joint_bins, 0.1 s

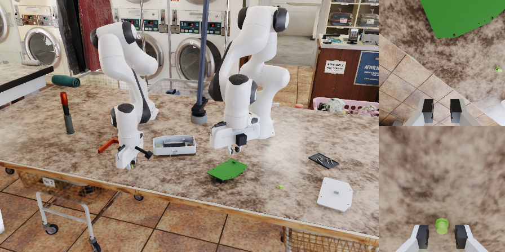R joints -1 37 20 121 -29 26 -49, 583 -153 19, 0 -1 -100, 100 1 0, 30. L joints 12 12 -8 123 2 45 -134, 623 320 201, 0 0 -100, -69 73 0, 19. Camera 1658 477 808, -85 -28 -44, -31 95 0

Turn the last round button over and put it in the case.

128 128 128 128 128 128 128 77 128 128 128 128 128 128 128 61
